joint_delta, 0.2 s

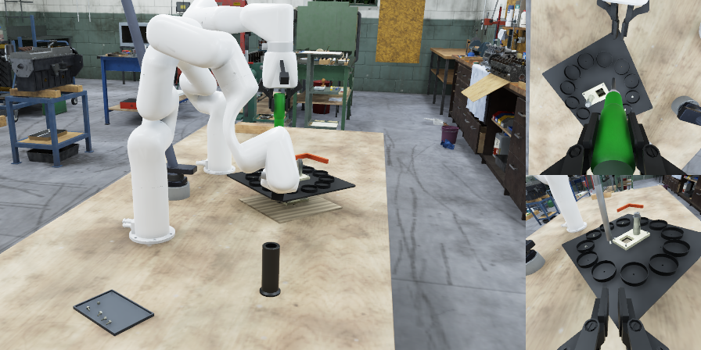R joints 8 11 -20 139 61 85 -143, 390 -190 138, -19 91 -37, 98 14 -16, 11. L joints 125 39 -101 93 39 94 -48, 363 -58 346, 2 -2 -100, -95 -31 -1, 34. Camera 630 -1581 596, -19 94 -29, 98 21 2

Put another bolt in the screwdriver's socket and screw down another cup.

R474444457536404486636500 L592519448558505493514466
